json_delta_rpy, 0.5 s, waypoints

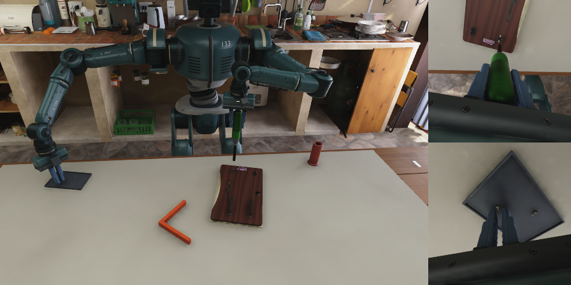R 352 -611 783, 10 10 -99, -74 67 0, 8. L 336 85 996, 0 0 -100, -21 -98 0, 32. Base. Camera 1277 -111 1543, -83 10 -55, 10 99 2

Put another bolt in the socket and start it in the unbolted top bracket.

{"right": {"position": {"x": 0.3, "y": 0.0, "z": -8.6}, "rotation": {"roll": 0.0, "pitch": 0.0, "yaw": 0.2}}, "left": {"position": {"x": -0.1, "y": 0.0, "z": 1.0}, "grip": 0.00}, "base": {"forward": 0.0, "left": 0.1, "turn_left": 0.0}}
